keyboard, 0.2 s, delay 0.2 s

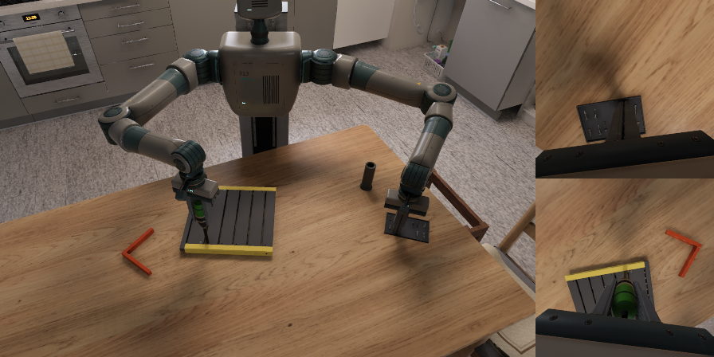R -221 955 778, 0 100 0, -93 0 37, 37. L 428 1099 837, 0 100 0, -95 0 32, 2. Base. Camera 1114, -1 71 71, 100 2 0

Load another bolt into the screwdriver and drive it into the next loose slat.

R> x10 L> a19 r22 w5 q7 j2 x1
